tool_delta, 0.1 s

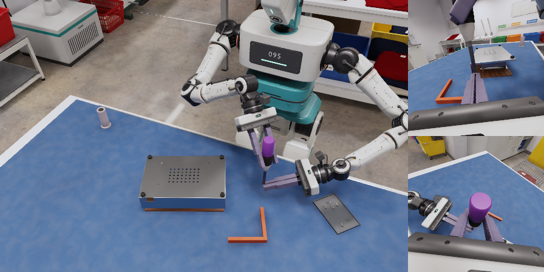R 167 863 755, 24 71 -66, -94 0 -35, 36. L 174 1006 768, -98 21 -8, -8 0 100, 2. Base. Camera 1111, -3 70 72, 100 5 0

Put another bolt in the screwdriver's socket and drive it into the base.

R497500503500500500464 L503500500500501500498 B500500500
